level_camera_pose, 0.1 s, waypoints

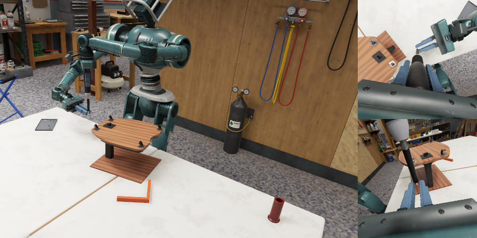R -420 618 1356, 87 24 -44, -45 0 -89, 12. L -411 460 1353, 1 100 -1, -38 1 93, 35. Base. Camera 808, 4 41 91, 100 -10 0
R395655589587524456455500411012 L397615588501600499462501593035 B500500500

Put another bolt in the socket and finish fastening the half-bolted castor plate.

R394655590587524456455500411012 L397614588500600499463501593020
